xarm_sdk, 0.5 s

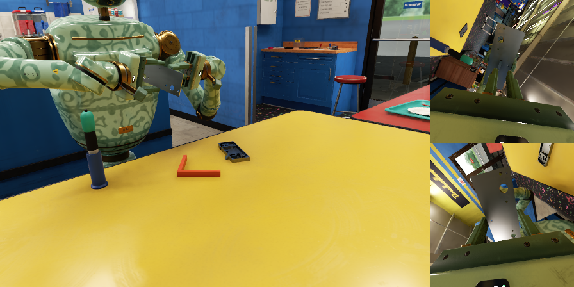R 460 -18 303, -27 95 -13, -20 -19 -96, 62. L 443 42 307, 25 -97 6, 30 13 94, 19. Base. Camera 1204 -444 411, -72 61 -35, 65 76 -3
right.set_servo_cartesian([460.4, -17.8, 303.4, -97.5, 14.2, 14.1])
right.set_gripper_position(482)
left.set_servo_cartesian([442.7, 42.5, 306.9, 86.6, 19.0, 13.6])
left.set_gripper_position(145)
base.move(0.0, 0.0, 0.0)

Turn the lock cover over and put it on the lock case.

right.set_servo_cartesian([455.4, -10.9, 310.8, -93.4, 19.4, 14.6])
right.set_gripper_position(407)
left.set_servo_cartesian([441.9, 42.9, 306.8, 86.6, 19.1, 13.6])
